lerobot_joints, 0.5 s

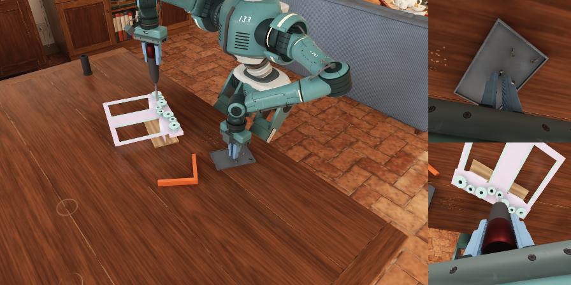R joints 114 20 -95 86 -68 95 42, 464 -53 1046, 0 0 -100, 39 -92 0, 38. L joints 97 66 -121 117 -99 67 -129, 378 299 783, 0 -1 -100, 1 100 -1, 10. Torso joints 327. Base. Camera 1015 897 1554, -52 -57 -64, -75 66 2
{"right_j1.pos": 113.7, "right_j2.pos": 20.2, "right_j3.pos": -95.0, "right_j4.pos": 85.7, "right_j5.pos": -68.1, "right_j6.pos": 94.9, "right_j7.pos": 42.4, "right_grip.pos": 34, "left_j1.pos": 97.5, "left_j2.pos": 66.0, "left_j3.pos": -121.0, "left_j4.pos": 117.2, "left_j5.pos": -98.6, "left_j6.pos": 67.2, "left_j7.pos": -128.8, "left_grip.pos": 9, "t1.pos": 327.3, "forward.pos": 0.0, "left.pos": 0.0, "turn_left.pos": 0.0}

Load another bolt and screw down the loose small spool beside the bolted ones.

{"right_j1.pos": 113.8, "right_j2.pos": 20.2, "right_j3.pos": -94.9, "right_j4.pos": 85.7, "right_j5.pos": -68.0, "right_j6.pos": 95.0, "right_j7.pos": 42.5, "right_grip.pos": 25, "left_j1.pos": 96.3, "left_j2.pos": 65.6, "left_j3.pos": -121.3, "left_j4.pos": 116.7, "left_j5.pos": -99.5, "left_j6.pos": 66.1, "left_j7.pos": -128.5, "left_grip.pos": 9, "t1.pos": 327.4, "forward.pos": 0.0, "left.pos": 0.0, "turn_left.pos": 0.0}
